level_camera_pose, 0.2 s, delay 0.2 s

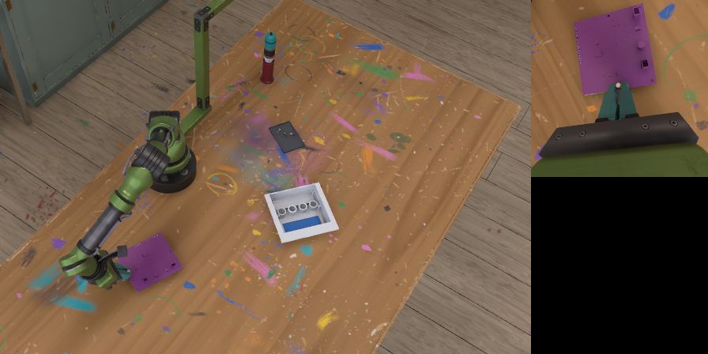R -289 1622 831, 41 85 33, 55 5 -83, 9. Camera 1657, 5 81 59, 100 -6 0
R428905458541585533555505417009

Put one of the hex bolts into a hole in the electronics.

R428906458541585533555505417015
